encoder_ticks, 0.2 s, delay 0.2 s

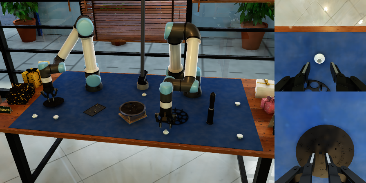R joints -67 1 140 140 85 88, 341 -679 800, 8 6 -100, -42 91 2, 26. L joints 3 21 109 130 90 3, 602 256 827, -1 0 -100, 0 -100 0, 52. Camera 2000 385 1867, -85 -19 -49, -19 98 -4
1287,2063,3640,3638,3010,3055,26,2081,2284,3293,3529,3072,2081,52

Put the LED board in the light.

1290,2068,3644,3651,3014,3058,0,2082,2284,3293,3529,3073,2082,52
